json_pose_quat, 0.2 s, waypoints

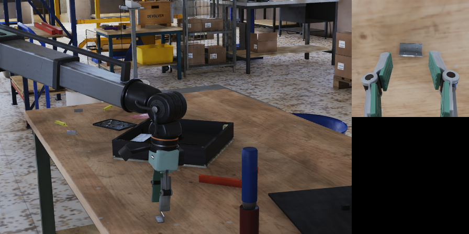R 475 -730 48, -10 1 -99, 5 100 1, 49. Base. Camera 32 -1948 583, 36 90 -25, 93 -38 -2
{"arm": {"position": [0.475, -0.730, 0.048], "rotation": [0.050, -0.026, -0.998, -0.004], "gripper": 0.049}, "base": [0.000, 0.000, 0.000]}

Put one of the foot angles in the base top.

{"arm": {"position": [0.472, -0.729, 0.042], "rotation": [-0.039, -0.046, -0.998, 0.001]}}
